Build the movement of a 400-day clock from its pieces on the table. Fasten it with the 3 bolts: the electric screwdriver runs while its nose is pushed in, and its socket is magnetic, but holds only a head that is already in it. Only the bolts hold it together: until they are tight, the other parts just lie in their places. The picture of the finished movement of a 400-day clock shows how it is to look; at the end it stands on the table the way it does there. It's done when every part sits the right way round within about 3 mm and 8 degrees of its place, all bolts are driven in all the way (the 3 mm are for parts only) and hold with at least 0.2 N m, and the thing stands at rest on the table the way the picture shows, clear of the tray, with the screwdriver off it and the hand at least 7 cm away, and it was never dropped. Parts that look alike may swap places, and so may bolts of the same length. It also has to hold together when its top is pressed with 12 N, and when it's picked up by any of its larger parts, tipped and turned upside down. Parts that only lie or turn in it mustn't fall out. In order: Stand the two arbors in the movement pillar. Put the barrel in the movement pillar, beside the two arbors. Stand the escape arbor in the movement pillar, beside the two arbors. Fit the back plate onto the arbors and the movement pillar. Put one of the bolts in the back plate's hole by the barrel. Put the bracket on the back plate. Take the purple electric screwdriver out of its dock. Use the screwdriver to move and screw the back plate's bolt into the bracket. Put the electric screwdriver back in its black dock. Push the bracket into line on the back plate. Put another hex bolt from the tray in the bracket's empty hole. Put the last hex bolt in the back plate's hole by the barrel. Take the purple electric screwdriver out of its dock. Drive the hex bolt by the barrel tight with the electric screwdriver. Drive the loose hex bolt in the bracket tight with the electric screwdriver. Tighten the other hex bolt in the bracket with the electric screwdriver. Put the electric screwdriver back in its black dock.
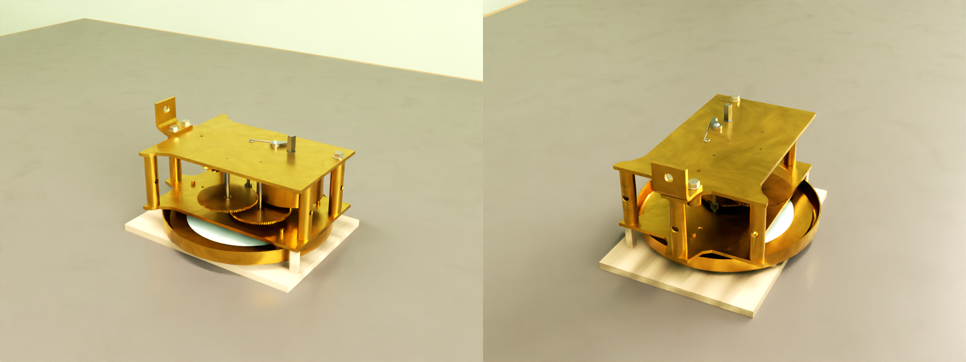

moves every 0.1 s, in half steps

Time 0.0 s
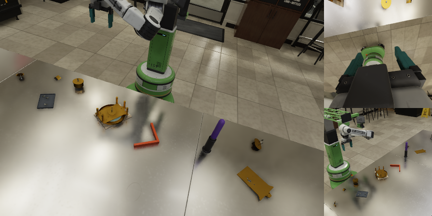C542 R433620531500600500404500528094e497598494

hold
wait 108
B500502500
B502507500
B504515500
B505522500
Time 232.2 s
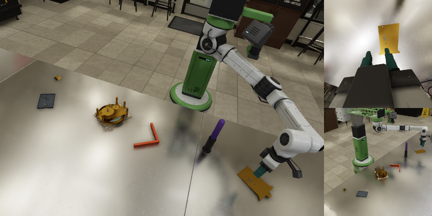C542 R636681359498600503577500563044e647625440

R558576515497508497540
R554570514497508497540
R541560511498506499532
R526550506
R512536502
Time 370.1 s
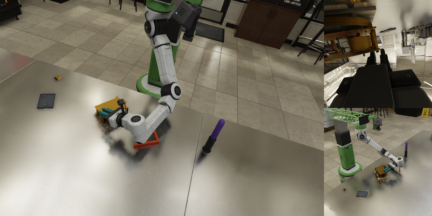C542 R452687430421530553444499417016e540673470

R504476498
R499466504490504502500
R488462514478508508530
R474468528461514512500
R463480537450518515500
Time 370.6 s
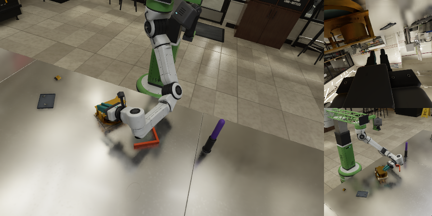C542 R450679433422535552440484422018e541672469

R457490542443524517500e497504500
R455494543443526517500
R457496545443528517500
R458500543445530516500
R458502540445532516500
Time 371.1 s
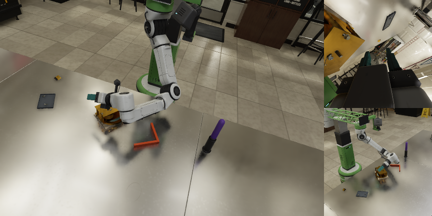C542 R438678444428549548431441457046e539673469

R458502540445534516500e486490486
R457500542446536514500
R458502543447536513500
R457504542447538513500
R455504541450540513500
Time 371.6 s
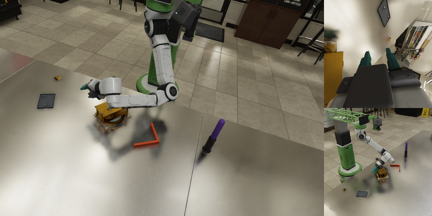C542 R427679455435563543436424515046e534671465

R455504541451542511500
R455502541451544511500e467474464
R455502541453544510500
R455504541454546508500
R455504543455548509500
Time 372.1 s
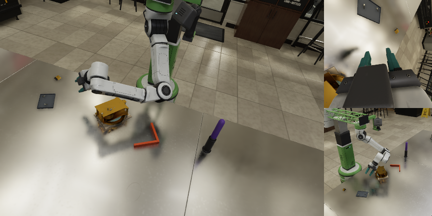C542 R415680466445575537461438568046e523665456

R458504543457548508500
R459506542458550506500
R461506540459552505500e442458469
R459504539462552505500
R458504538463554503500
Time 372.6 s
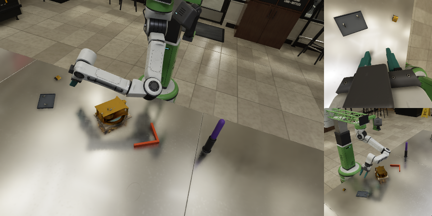C542 R404681477456585529503469595046e508655448

R458504538465556502500
R458502538466556503500
R457500542467556501500e420452490
R455502543469558500500
R458504543470558498500
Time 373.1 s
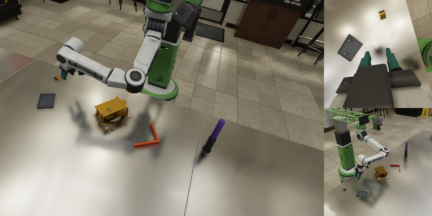C542 R392682487468592522553498585046e486643445

R459504542473558498500
R458504540473560498500
R458504540474562496500e415456523
R459508542477562493500
R459510542480562493500
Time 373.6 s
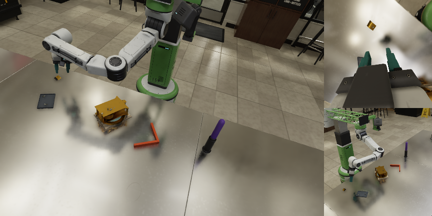C542 R382684498481597513590511543046e464633451

R458512540481562492500
R456514539481562492500
R456520539484562491500
R458524538485560490500e431482557
R464534533488554490500
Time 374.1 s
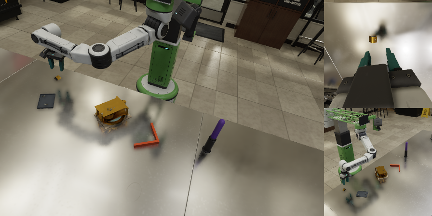C542 R370689509495600504599506486046e444628464

R471540528492544491500
R483542517497528495500
R492534509498512499500
R500520503
R502508501
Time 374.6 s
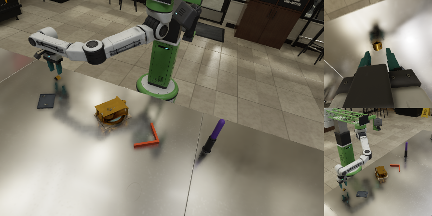C542 R366698513500600501593500464046e437630473

hold
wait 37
R500500500
R500504500
R500510500
R500512500
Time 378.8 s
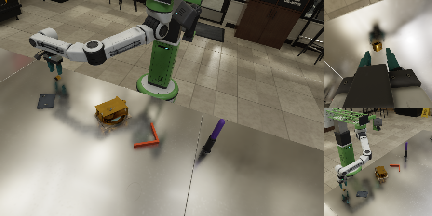C542 R366699513500600501593500464046e438631473

R498512499498498499500
R497512500
R499512502
R500510500
R500510500
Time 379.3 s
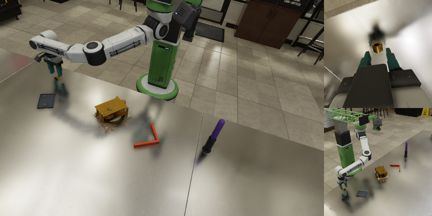C542 R366702513500600500594500465046e437633474

R500510500
R502510501
R500510500497500500500
R500510500e496496505
R500510500
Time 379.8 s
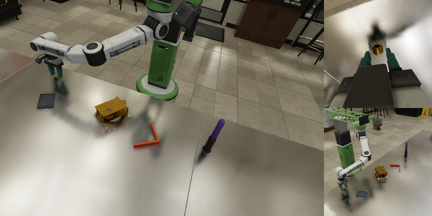C542 R366705513501600499594499465046e437633475

R498510499500498500500
R500512500
R499510502
R500510500
R502508501
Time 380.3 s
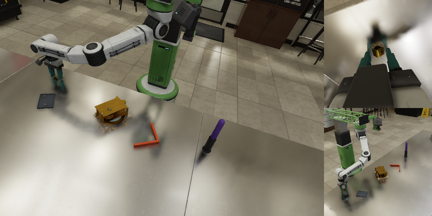C542 R365708513501600499594499466046e437635476

R502506501
R500504500
R500504500
hold
R500504500
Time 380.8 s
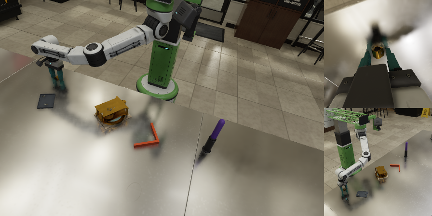C542 R366710513501600499594499466046e437635476

hold
R500504500
R500504500
hold
R500500500
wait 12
R500500500500500500460
R500500500500500500460
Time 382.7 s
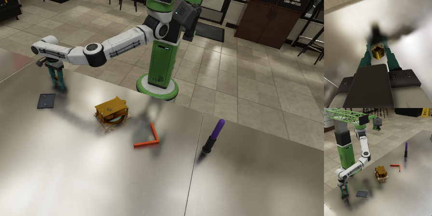C542 R366710513501600499594499466046e437636476

R500500500500500500460
hold
R500500500500500500461
hold
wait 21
R502492501
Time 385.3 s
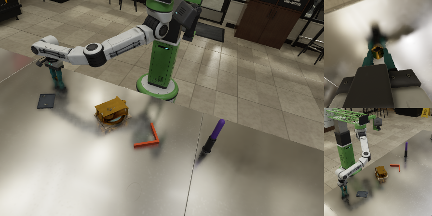C542 R365710513501600499594499466032e437636476

R502478501
R500470500493500502500
R500470500481500507500
R500476500466502513500
R500486500452502517500
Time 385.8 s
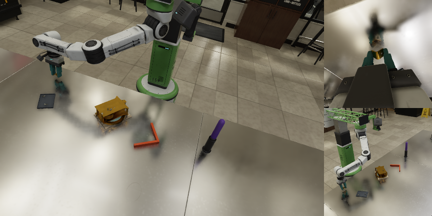C542 R366704513495599486594500466033e435630476

R500494500443502520500
R500494500439502522500e459464552
R501492498439502522500
R502490501439502522500
R503490503439502522500
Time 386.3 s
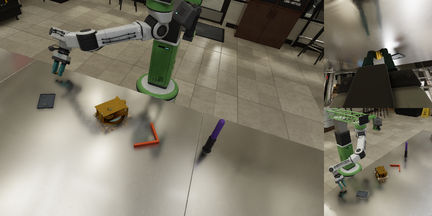C542 R366702512477576439593499464033e426623489

R502490504441500521500
R502494504448500519500
R505502504457500513500e480520573
R504512501471500509500
R502518501486500504500
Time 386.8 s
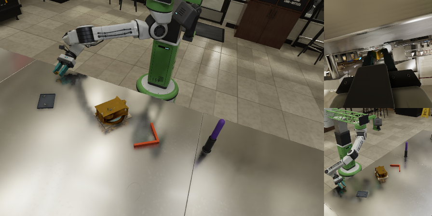C542 R366702513467540414593498464032e420628508

R500518500
R500510500500500500500
hold
hold
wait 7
R500500500
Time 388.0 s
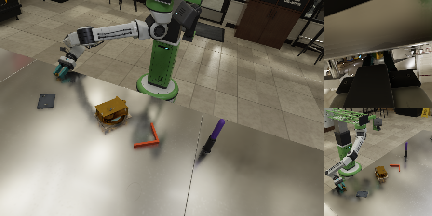C542 R366705513467539414593498464032e420630509

R500504500
R500508500
R500510500500498500500
R500508500
R500504500
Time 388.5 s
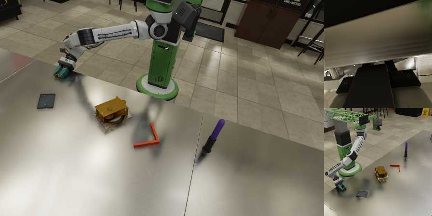C542 R366707513468539413594498465033e420631510

R500502500501500498500
hold
R500500500500500500500
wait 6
R500500500500500500514
R500500500500500500510
hold
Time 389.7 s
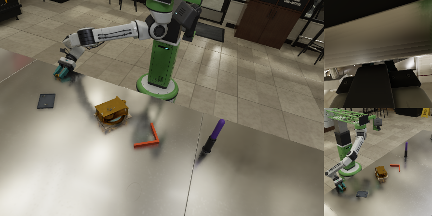C542 R366707513468539413594498465032e420631510

hold
hold
hold
hold
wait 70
R500494500
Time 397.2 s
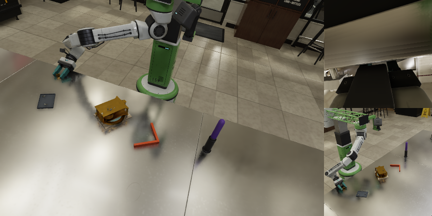C542 R366707513468539413594498465042e420631510

R501482498
R501466498
R500452500503500500500
R495454496513500503471
R490474487532500509500
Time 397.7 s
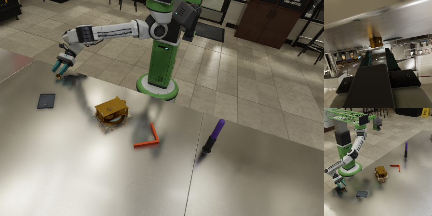C542 R366699513468540414594499465042e420625505

R484494479547498513500
R483502477555496515500
R481504476561494515500e546490403
R482504475562494513500
R481504476561494512500
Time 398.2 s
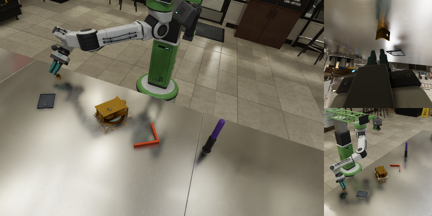C542 R361698507464573443593527476014e430621481

R481506479561492512500
R481504479562490510500
R481502479562490508500e564534436
R480500478563490506500
R478500479563490503500
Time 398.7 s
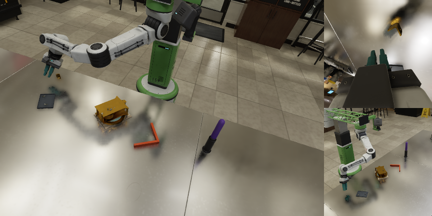C542 R356698501460591486591540504013e446630463

R481498479564490502500
R483498480562488501500
R481494479561488499500
R481494482561490496500
R484492481562490495500
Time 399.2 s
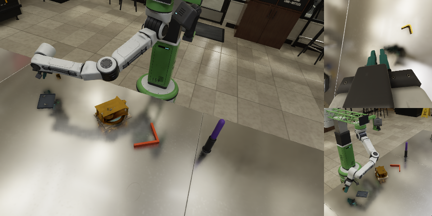C542 R351697495461586532590528534013e455645461

R484492481559490492500
R486492483553492493500
R488492487544494495500
R492494491532496496500
R494496495522498495500
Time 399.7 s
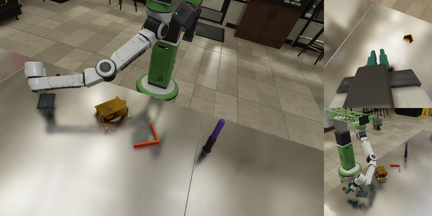C542 R348695491462567564588505547013e451651469

R497498497514500496500
R498498499
hold
hold
hold
hold
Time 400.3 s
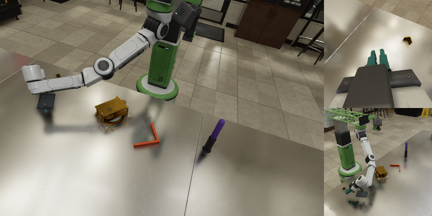C542 R347695491463563568588500547013e449651471

B499501500
B491506500
B480515500
B470523500
B464527500
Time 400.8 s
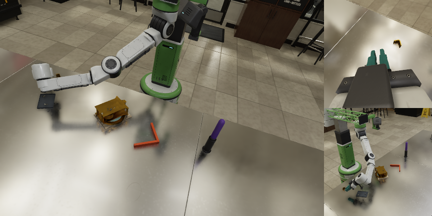C542 R358695498463563568588500547013e457651477

B462528500
B465527500
B471522500
B481515500
hold
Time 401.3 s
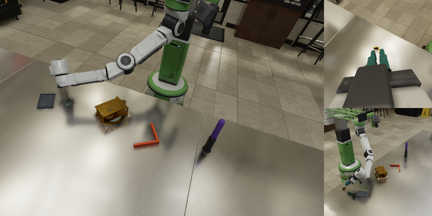C542 R373695509463563568588500547013e473651489

hold
hold
hold
hold
hold
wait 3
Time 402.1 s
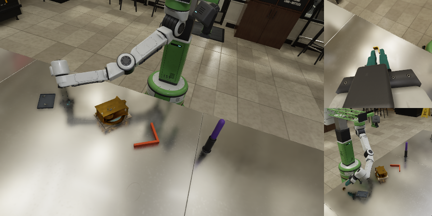C542 R373695509463563568588500547013e474651489

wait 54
R499502502
R496512507
R493524515
R490534521499500502500
R489536522
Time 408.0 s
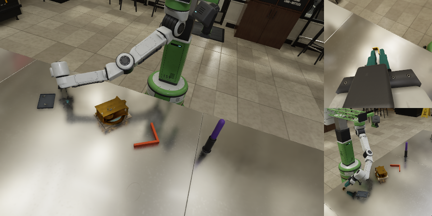C542 R371699512463563568588501547013e472652492

R493534515
R496528507
R499522502
R500514500
hold
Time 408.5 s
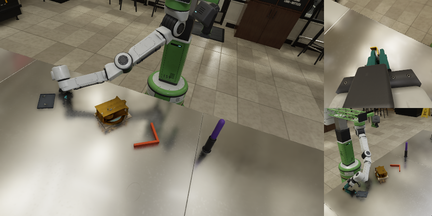C542 R370706514463563568588501547013e470654496

hold
R500500500498500499487
hold
hold
hold
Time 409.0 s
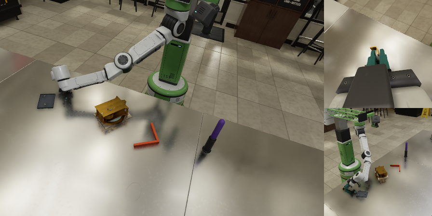C542 R370707514463564567588501547013e470654496

hold
hold
hold
hold
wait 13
R500498500
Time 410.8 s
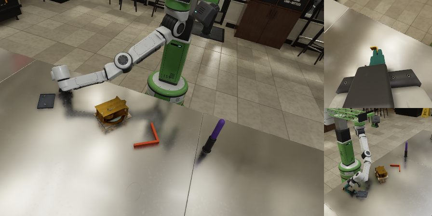C542 R370707514463564567588501547002e470654496

R501488498
R503474500
R510458498498500499500
R519446493494500495500
R542440481486500488500e542476441
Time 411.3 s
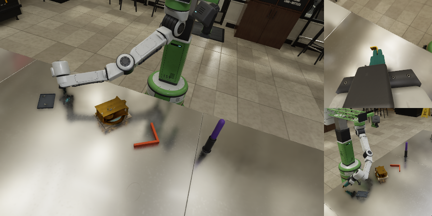C542 R372699513464566566588501547002e474653491

R570442467477500481500
R592452457471498475500
R601464452468498473500
R605474450466498472500e559452440
R608476447464496472500
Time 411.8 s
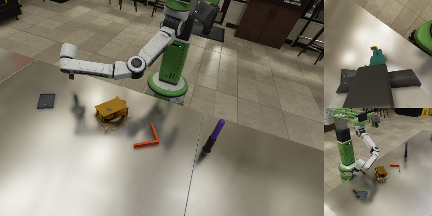C542 R395687502479586546587495550002e489643473

R610480444464496472500
R609482443465496470500e549446458
R609484443463496469500
R612484443462496471500
R612482443462496473500e547444472
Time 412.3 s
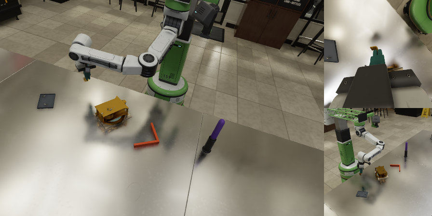C542 R423683488500599513583492556002e503630462

R609480443462496473500
R607478444461496472500e538432480
R609482446461496472500e535416483
R609482446462496473500e532398487
R611484447462496473500e526398494
